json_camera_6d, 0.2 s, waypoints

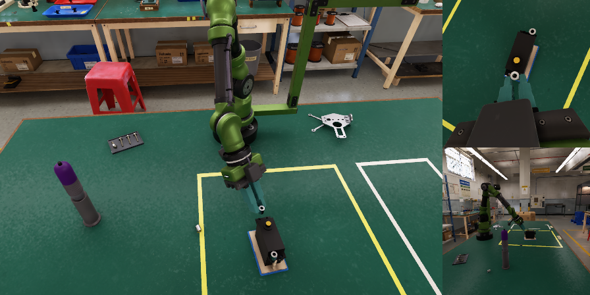R 88 142 682, 36 90 25, -76 44 -48, 13. Camera 683, 0 -73 -68
{"arm": {"position": [0.088, 0.142, 0.682], "rotation": [0.538, 0.023, -0.843, -0.764, 0.437, -0.475], "gripper": 0.013}}

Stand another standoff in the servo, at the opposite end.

{"arm": {"position": [0.089, 0.151, 0.690], "rotation": [0.534, 0.011, -0.845, -0.762, 0.440, -0.476], "gripper": 0.009}}
